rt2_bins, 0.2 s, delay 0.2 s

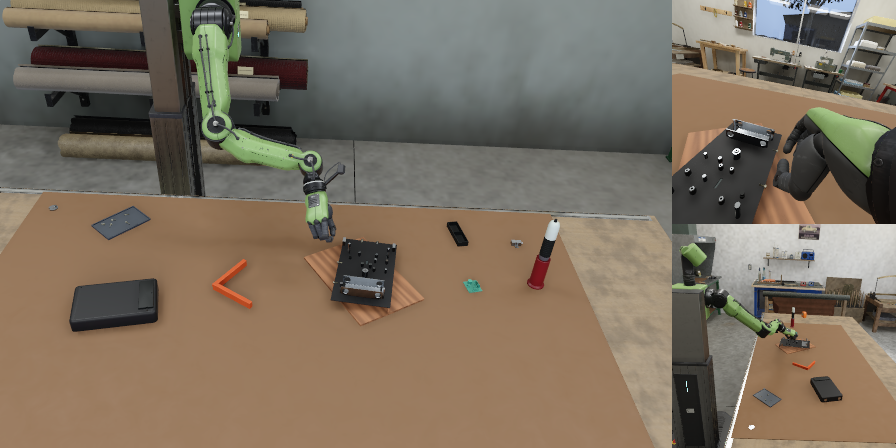R 449 -664 868, 38 -23 -90, -21 -97 16, 3, tips 18 33 106, 18 60 108, 6 43 74, -10 40 66. Base. Camera 397 -2031 1953, 3 80 -60, 100 -1 4

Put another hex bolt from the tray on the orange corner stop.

0 106 113 125 122 129 119 246 128 128 128 128 128 128 128 128 128 128 128 128 128 128 113
